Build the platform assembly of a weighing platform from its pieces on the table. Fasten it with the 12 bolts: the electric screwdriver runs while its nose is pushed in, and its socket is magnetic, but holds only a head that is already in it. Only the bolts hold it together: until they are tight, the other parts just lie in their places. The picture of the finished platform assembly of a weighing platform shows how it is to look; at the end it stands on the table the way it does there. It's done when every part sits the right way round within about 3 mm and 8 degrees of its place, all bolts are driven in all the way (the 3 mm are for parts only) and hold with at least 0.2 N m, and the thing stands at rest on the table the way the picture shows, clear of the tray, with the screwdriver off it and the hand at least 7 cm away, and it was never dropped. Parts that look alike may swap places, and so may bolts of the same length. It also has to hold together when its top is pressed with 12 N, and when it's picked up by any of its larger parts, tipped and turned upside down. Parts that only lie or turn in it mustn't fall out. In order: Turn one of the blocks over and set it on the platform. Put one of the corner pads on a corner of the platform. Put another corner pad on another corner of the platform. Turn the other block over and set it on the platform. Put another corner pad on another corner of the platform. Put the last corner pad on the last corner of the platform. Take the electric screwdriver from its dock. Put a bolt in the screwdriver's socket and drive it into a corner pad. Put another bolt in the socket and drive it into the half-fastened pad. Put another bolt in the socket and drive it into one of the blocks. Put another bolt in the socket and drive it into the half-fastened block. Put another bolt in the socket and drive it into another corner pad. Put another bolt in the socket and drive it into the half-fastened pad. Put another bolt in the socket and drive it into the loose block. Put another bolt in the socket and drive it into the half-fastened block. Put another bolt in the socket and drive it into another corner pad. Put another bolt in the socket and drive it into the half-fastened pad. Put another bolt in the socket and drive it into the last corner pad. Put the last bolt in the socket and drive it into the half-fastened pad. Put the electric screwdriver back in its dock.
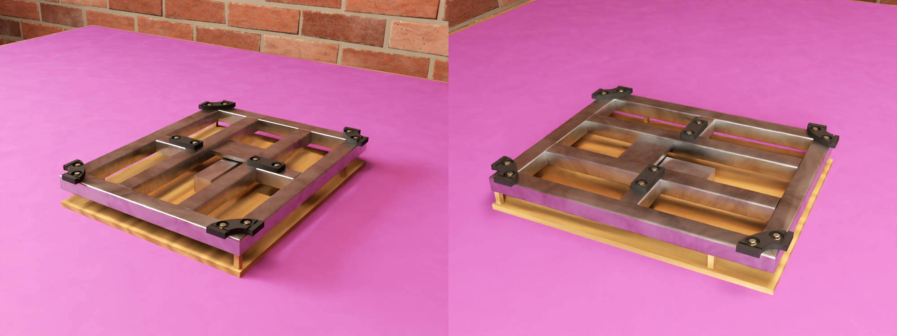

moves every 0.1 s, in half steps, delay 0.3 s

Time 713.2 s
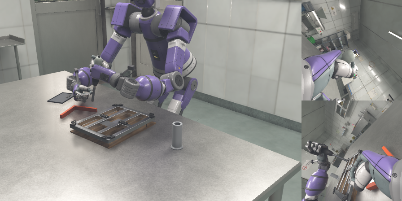C521 R431635632591503459459510410000t518539606i519551608m507543570r490541562e428629742 L442586608465467587589516542000t535435603i520461567m506462566r490465561e528620632

hold
Li501492491r500491491
hold
hold
Li502492490
hold
Lm499491492
Lr499491492
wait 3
Li501492491
hold
hold
Li500491491m500491493
hold
hold
Lr499490493
hold
Lm501491492
hold
hold
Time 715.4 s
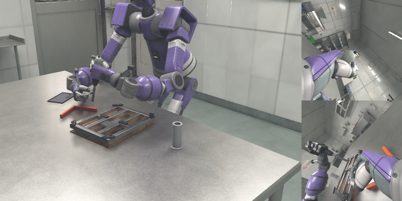C521 R431635632591503459459510410000t518539606i519551608m507543570r490541562e428629742 L442586608465467587589516542000t535435603i520461567m505462566r491466560e528620632

Li502492491
hold
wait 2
Lr499491491
Lm499490493
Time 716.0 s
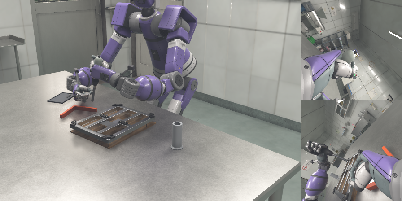C521 R431635632591503459459510410000t518539606i519551608m507543570r490541562e428629742 L442586608465467587589516542000t535435603i520461567m506462566r491465561e528620632

hold
hold
hold
Li500492490
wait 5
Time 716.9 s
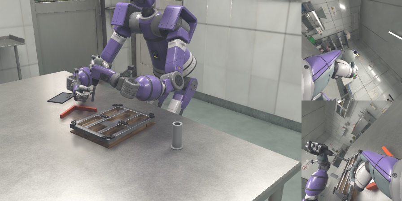C521 R431635632591503459459510410000t518539606i519551608m507543570r490541562e428629742 L442586608465467587589516542000t535435603i520462567m505462566r490465561e528620632

hold
Li501492491
Lm501491492
L500498504
L502494518498502502500
R500500500502496498500 L504492534498506506500
R500500500504490496500 L513490544498510510500
R500500500506486494500 L519490548496512512500
R500500498510482492500 L527494548496518518500e502512516
R500500496512478492500 L531498546496522522500i502492491
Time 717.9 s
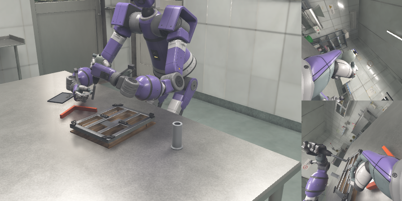C521 R431635632592503461461512409000t518539606i519551608m507543570r490541562e428629741 L443585613469466589590519539000t535435603i520462567m506462566r490465561e529622633

R500502496514476492500 L533502544498524524500m499491493
R500502498514476492500 L531504540498524524500
R500500498510480494500 L523508538498522522500
R500500498508484498500 L512512536498518518500
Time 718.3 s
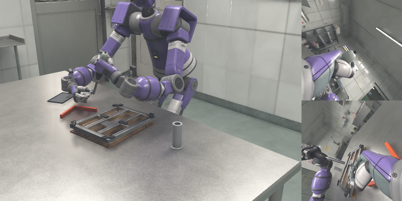C521 R431635632596500472473519406000t518539606i519551608m507543570r490541562e424625735 L448584623483465592591530529000t535435603i520462567m506462566r490466561e529625637

R500500500506490498500 L504516526498512512500
R500498500504494498500 L500516516500506508500i501492491
L498512508
hold
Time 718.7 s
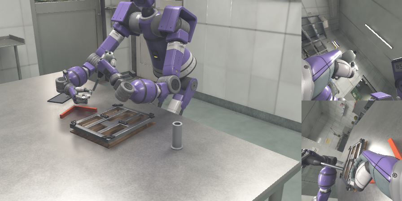C521 R431636632599497487489528405000t518539606i519551608m507543570r490541562e421620726 L454586631503464593589544515000t535435603i521462567m505462566r490466561e525627641

hold
hold
Li500491491
hold
Lm500491493
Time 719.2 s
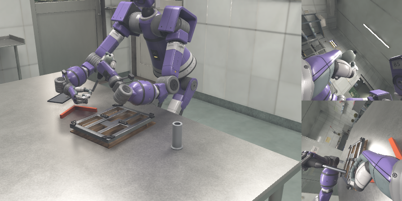C521 R431635632599496490491530405000t518539606i519551608m507543570r490541562e421619725 L454588633506463593587547513000t535435603i520462567m505462566r490466561e523628643

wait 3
Lm501491493r499490493
hold
Li501492490
hold
Lm500491492
hold
hold
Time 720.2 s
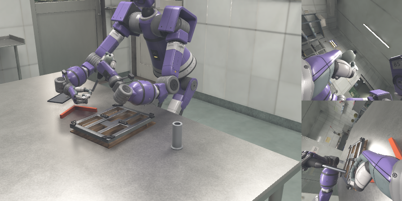C521 R431635632599496490491530405000t518539606i519551608m507543570r490541562e421619725 L454588633506463593587547513000t535435603i520461567m506462566r490465561e524628643

Li502492491
hold
Lr499491491
Lm499491493
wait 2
Li501492491
Lr500491492
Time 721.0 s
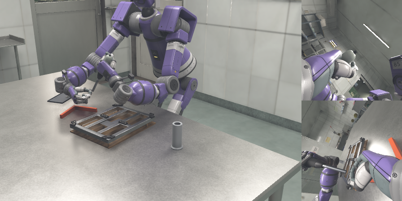C521 R431635632599496490491530405000t518539606i519551608m507543570r490541562e421619725 L454588633506463593587547513000t535435603i521462567m505462566r490465561e524628643

hold
hold
Li500491491
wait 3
Lm500491493
Lr499491492
hold
